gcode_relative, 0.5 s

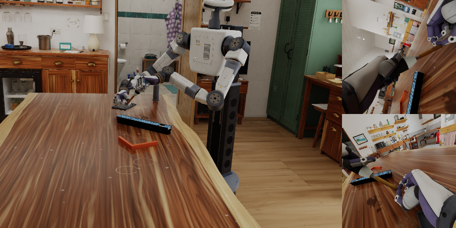R 575 -150 45, 5 86 -51, 98 5 18, 0, tips 17 41 106, 19 53 108, 7 45 63, -10 43 56, -22 42 51. L 584 -24 139, 63 34 -70, -75 49 -44, 0, tips 66 -95 78, 21 -32 80, 6 -27 66, -11 -25 59, -27 -27 54. Base. Camera 1687 1488 574, -64 -72 -28, -76 65 5

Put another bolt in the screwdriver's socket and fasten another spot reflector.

T1 G91 G1 X-3.1 Y0.6 Z-0.6 A-1.0 B10.9 C11.6 S0.0
T2 G91 G1 X10.4 Y-7.3 Z7.9 A3.7 B-10.8 C-12.8 S0.0
